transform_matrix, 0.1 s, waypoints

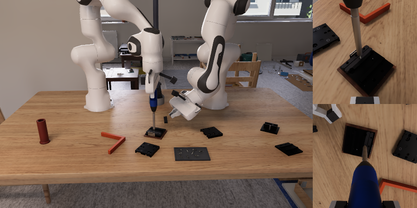R 435 -29 227, -3 1 -100, 98 -17 -3, 35. L 385 66 91, 30 -82 -49, -94 -34 0, 0. Camera 1541 -49 631, -92 3 -38, 3 100 0
right matrix: 0.170 0.985 -0.033 0.435 0.985 -0.170 0.014 -0.029 0.008 -0.035 -0.999 0.227; gripper: 0.035
left matrix: 0.165 -0.940 0.297 0.385 -0.458 -0.340 -0.821 0.066 0.874 0.000 -0.487 0.091; gripper: 0.000

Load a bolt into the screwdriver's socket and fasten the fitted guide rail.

right matrix: 0.169 0.985 -0.034 0.435 0.986 -0.169 0.017 -0.030 0.011 -0.036 -0.999 0.225; gripper: 0.000
left matrix: 0.155 -0.943 0.293 0.385 -0.451 -0.331 -0.828 0.066 0.879 -0.004 -0.477 0.091
